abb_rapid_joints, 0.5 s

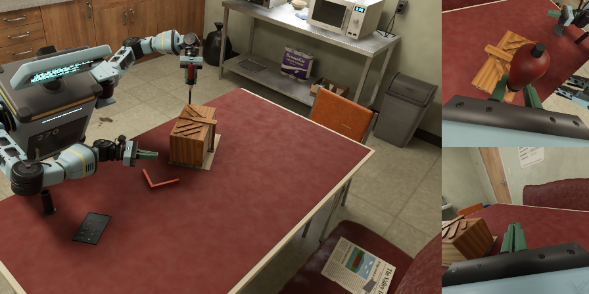R joints 114 7 -101 107 -9 -54 -84, 511 193 208, 68 73 -11, 73 -68 0, 2. L joints 105 124 -64 89 142 -89 -70, 264 623 311, 51 -49 -70, -69 -72 1, 33. Torso joints 358. Base. Camera 1482 -586 1174, -51 63 -59, 73 68 8
T_ROB_R: MoveAbsJ [113.5,6.7,-100.6,107.0,-8.8,-54.2,-83.6], vmax, fine, tool0;
T_ROB_R: g_MoveTo 1.8;
T_ROB_L: MoveAbsJ [105.2,123.8,-64.3,89.1,142.1,-89.1,-70.4], vmax, fine, tool0;
T_ROB_L: g_MoveTo 32.6;
Set_torso [357.6];
Set_base [0.0,0.0,0.0];

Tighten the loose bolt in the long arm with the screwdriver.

T_ROB_R: MoveAbsJ [113.5,6.6,-100.6,106.9,-8.8,-54.2,-83.6], vmax, fine, tool0;
T_ROB_R: g_MoveTo 0.3;
T_ROB_L: MoveAbsJ [105.4,123.7,-65.0,88.9,142.0,-89.0,-70.9], vmax, fine, tool0;
T_ROB_L: g_MoveTo 22.6;
